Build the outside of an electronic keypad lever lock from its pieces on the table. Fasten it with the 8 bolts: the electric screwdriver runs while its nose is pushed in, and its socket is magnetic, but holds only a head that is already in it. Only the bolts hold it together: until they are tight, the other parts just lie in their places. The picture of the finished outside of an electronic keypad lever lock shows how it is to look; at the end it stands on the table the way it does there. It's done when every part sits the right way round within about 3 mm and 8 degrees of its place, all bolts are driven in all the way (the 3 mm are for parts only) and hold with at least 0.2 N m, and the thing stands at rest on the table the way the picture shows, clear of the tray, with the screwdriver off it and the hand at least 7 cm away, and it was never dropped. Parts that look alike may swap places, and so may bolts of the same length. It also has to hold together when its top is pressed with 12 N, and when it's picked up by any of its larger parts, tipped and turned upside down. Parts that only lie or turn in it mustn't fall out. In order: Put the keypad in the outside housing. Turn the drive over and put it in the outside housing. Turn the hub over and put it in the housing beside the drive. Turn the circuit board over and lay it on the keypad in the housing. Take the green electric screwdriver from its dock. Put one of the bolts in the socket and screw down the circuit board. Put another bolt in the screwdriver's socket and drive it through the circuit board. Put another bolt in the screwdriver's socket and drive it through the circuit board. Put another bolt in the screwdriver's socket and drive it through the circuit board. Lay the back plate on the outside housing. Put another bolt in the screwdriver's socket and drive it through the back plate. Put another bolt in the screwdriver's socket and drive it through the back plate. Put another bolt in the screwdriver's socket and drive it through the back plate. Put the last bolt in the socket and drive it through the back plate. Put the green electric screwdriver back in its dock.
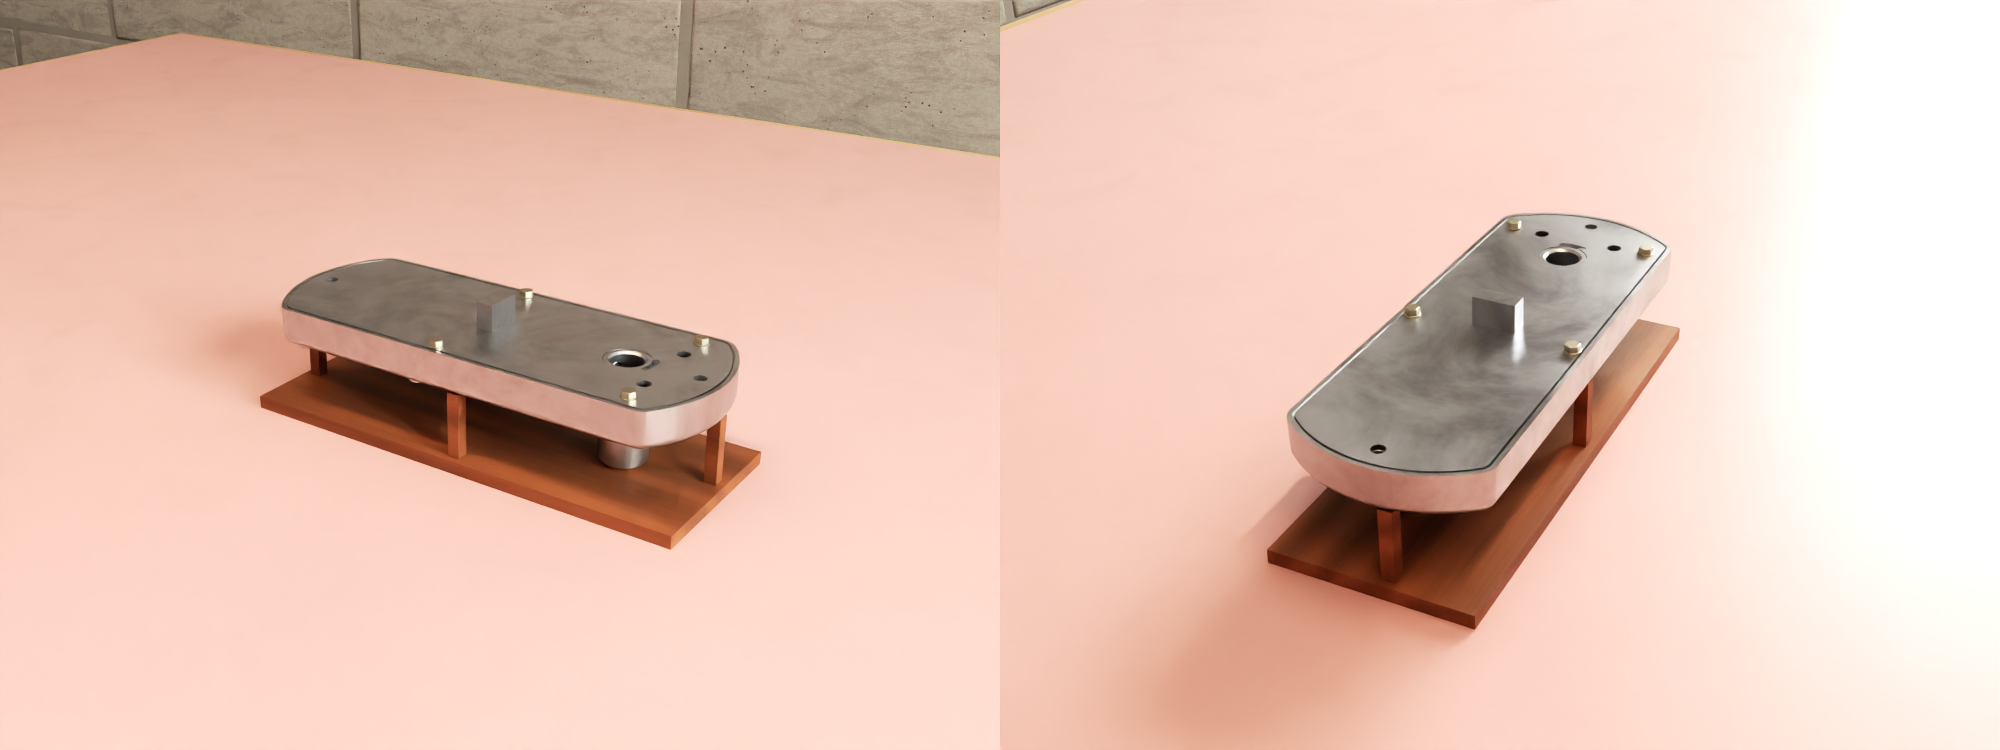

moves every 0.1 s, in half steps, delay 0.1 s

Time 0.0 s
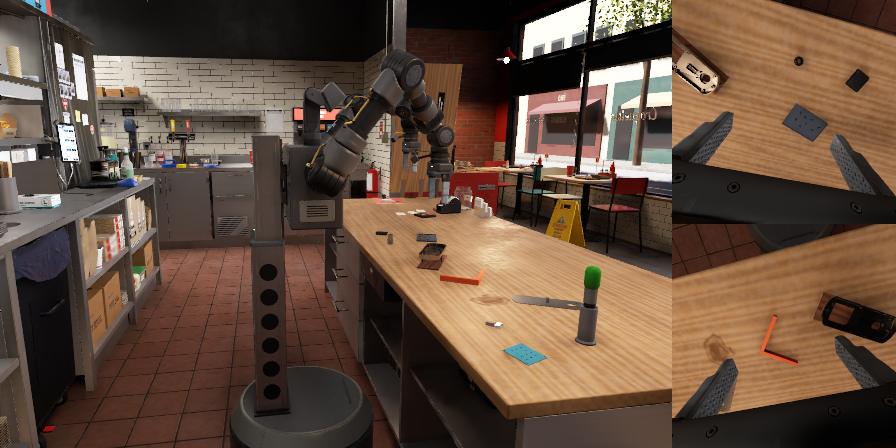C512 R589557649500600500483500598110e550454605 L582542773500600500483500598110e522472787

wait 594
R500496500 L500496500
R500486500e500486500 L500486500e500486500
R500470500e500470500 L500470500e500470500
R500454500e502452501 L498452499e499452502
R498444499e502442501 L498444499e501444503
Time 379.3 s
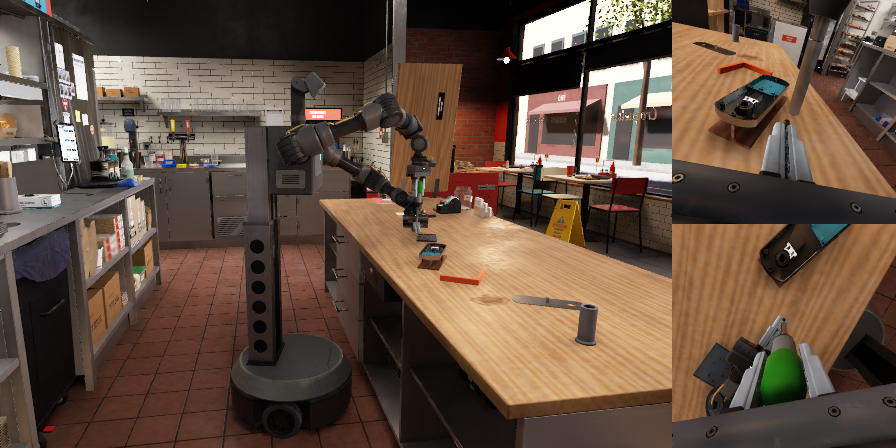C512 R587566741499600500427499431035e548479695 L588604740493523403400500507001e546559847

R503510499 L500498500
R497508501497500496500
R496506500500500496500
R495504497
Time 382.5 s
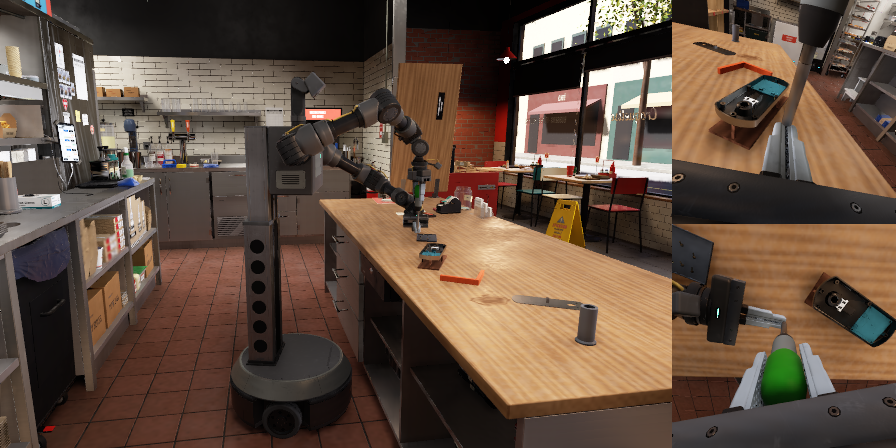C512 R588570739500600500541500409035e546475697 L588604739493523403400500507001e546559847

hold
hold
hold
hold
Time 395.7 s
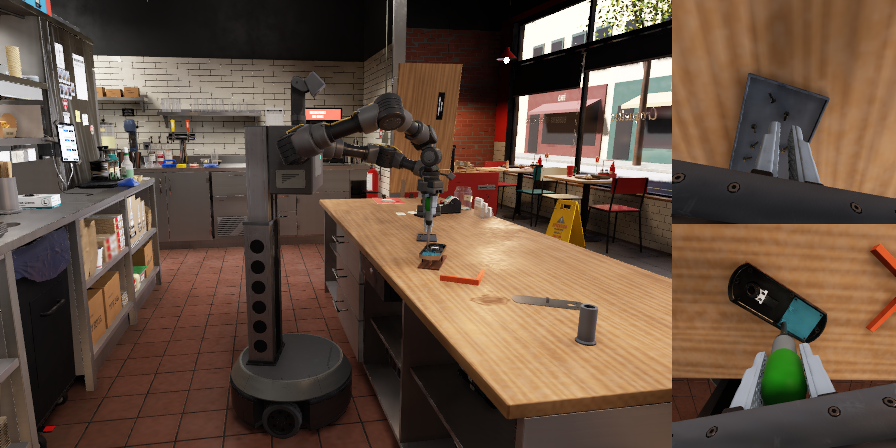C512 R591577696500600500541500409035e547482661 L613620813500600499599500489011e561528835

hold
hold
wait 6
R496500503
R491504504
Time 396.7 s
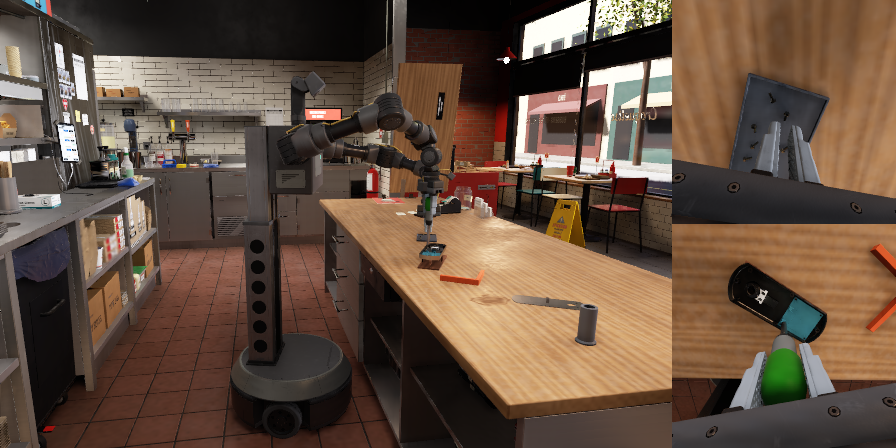C512 R591577696500600500541500409035e547482661 L613620813500600499599500489011e561528835

R485512506
R485520506
R487522507
R495518504
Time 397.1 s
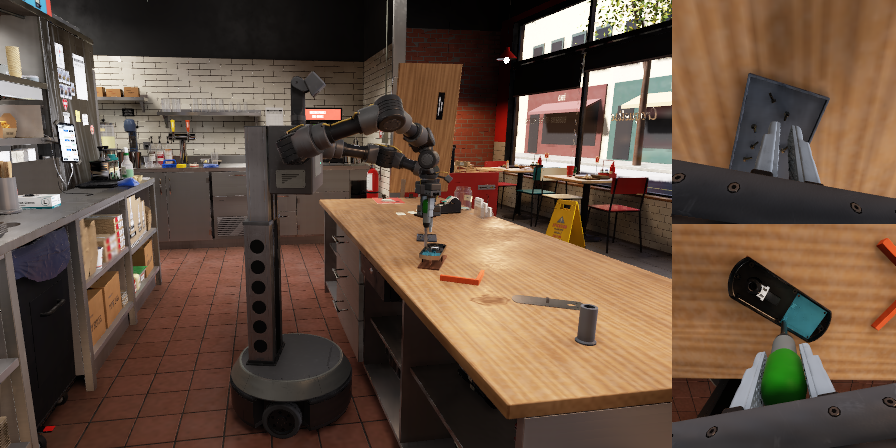C512 R589580697500600499541500409035e547483660 L613620813500600499599500489011e561528835

R498512504
R499506502498500499500
R499502502
R501502498500500500500
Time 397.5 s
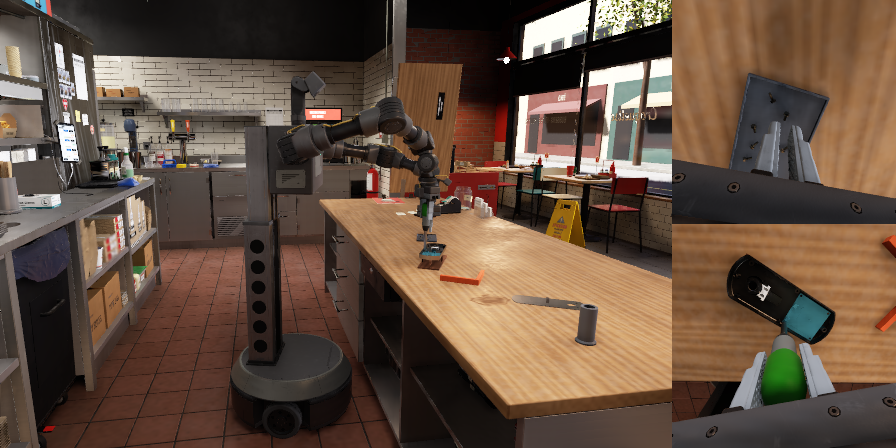C512 R589583698500600499541499409035e548485660 L613620813500600499599500489011e561528835

R499500497503500499500
R496500498
R496500500
R496500498
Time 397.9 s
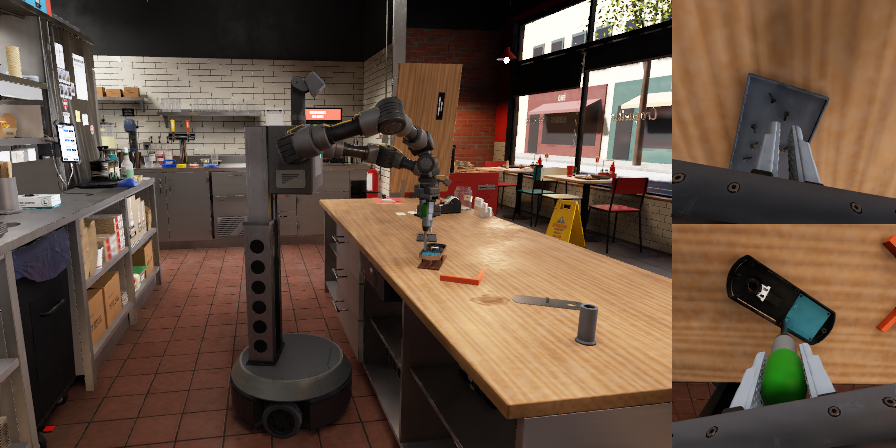C512 R588583698501600500541500409035e547485659 L613620813500600499599500489011e561528835

R499502497
R500506500
R502504501
R502502501
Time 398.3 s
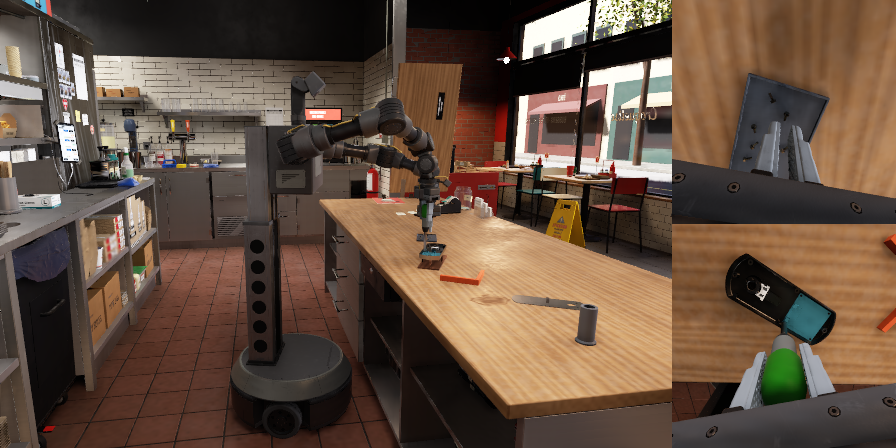C512 R588584697500600500541500409035e548486659 L613620813500600499599500489011e561528835

R501500503
R498500504
R496500503
R494500499
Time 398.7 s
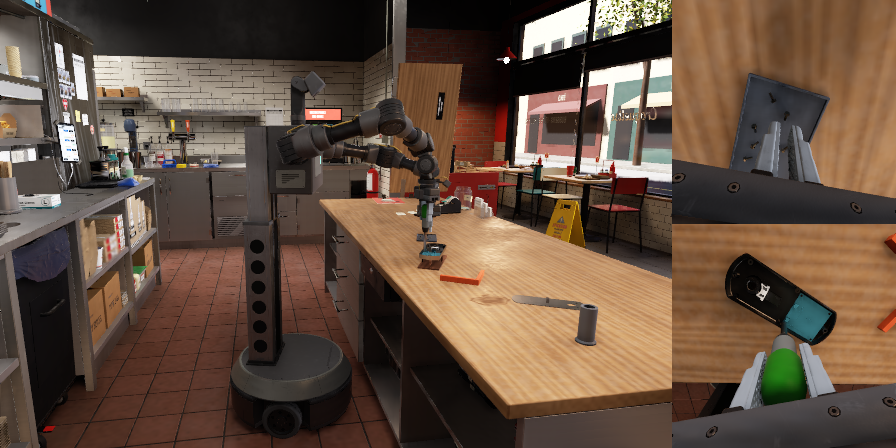C512 R588584698500600499541499409035e548486660 L613620813500600499599500489011e561528835

R496500498
R500500496
R504500497
R503500499
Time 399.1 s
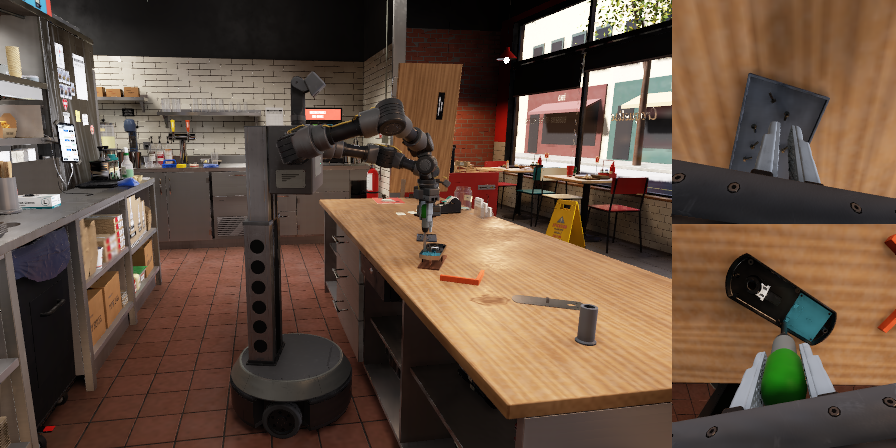C512 R588584697501600500541500409035e548486659 L613620813500600499599500489011e561528835

R501500503
R499500502
hold
R498500499
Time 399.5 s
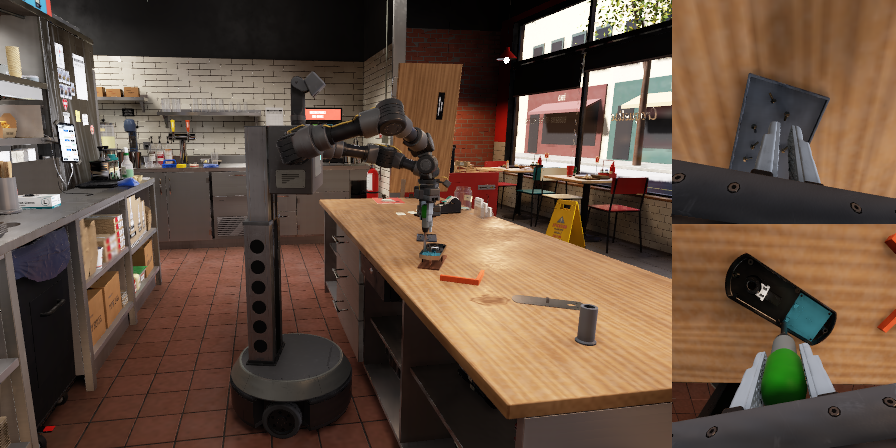C512 R588584698500600500541500409035e548486659 L613620813500600499599500489011e561528835

hold
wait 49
R500502500
R500506500
R500508500
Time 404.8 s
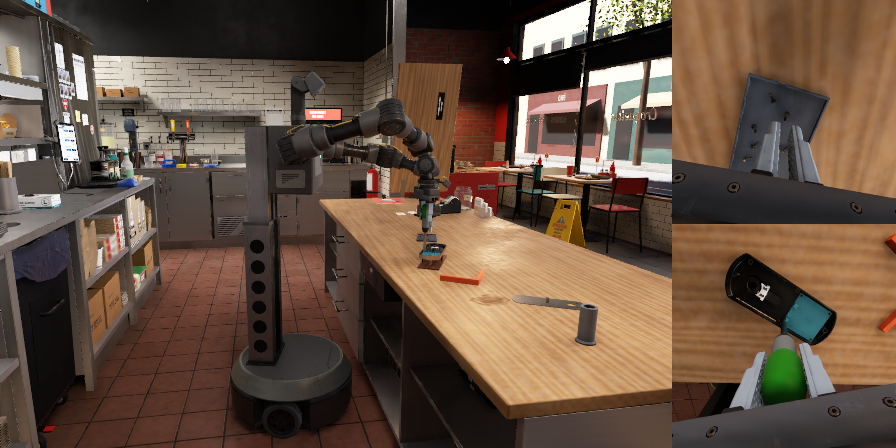C512 R588584697501600500541500409035e548486659 L613620813500600499599500489011e561528835

hold
R500506500
hold
hold
